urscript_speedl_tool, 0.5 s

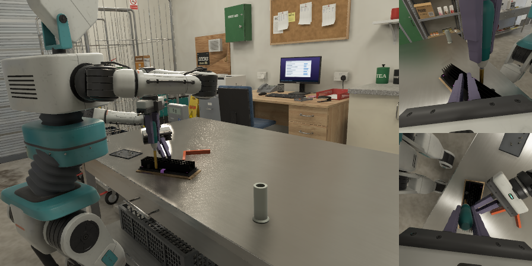R -205 322 1210, 0 100 0, 44 1 90, 30. L -163 404 1225, 35 46 -81, -92 0 -39, 12. Base. Camera 472, -1 25 97, 100 6 0

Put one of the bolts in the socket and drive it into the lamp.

speedl(in_tool([0.001, -0.001, -0.009, 0.00, 0.00, 0.00]), a=5) # right
rq_move(255) # right
speedl(in_tool([0.000, 0.000, 0.000, 0.00, 0.00, 0.00]), a=5) # left
rq_move(231) # left
set_base([0.000, 0.000, 0.000])
